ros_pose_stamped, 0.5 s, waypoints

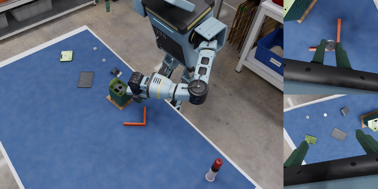R 341 -327 479, 0 0 -100, 0 100 0, 110. L 463 169 158, -13 -9 -99, -60 80 1, 23. Base. Camera 1017 871 1329, -40 -48 -78, -78 63 1
right_pose: {position: {x: 0.3409, y: -0.3265, z: 0.4786}, orientation: {x: 0.000, y: -1.000, z: 0.001, w: 0.002}}
right_gripper: {position: 0.1100}
left_pose: {position: {x: 0.4635, y: 0.1693, z: 0.1583}, orientation: {x: 0.318, y: -0.945, z: 0.019, w: 0.078}}
left_gripper: {position: 0.0233}
base: {forward: 0.0000, left: 0.0000, turn_left: 0.000}

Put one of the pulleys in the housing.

right_pose: {position: {x: 0.3409, y: -0.3266, z: 0.4788}, orientation: {x: 0.000, y: -1.000, z: 0.000, w: 0.002}}
left_pose: {position: {x: 0.5006, y: 0.0704, z: 0.1583}, orientation: {x: 0.265, y: -0.959, z: 0.024, w: 0.097}}
left_gripper: {position: 0.0005}
base: {forward: 0.0000, left: 0.0002, turn_left: 0.000}
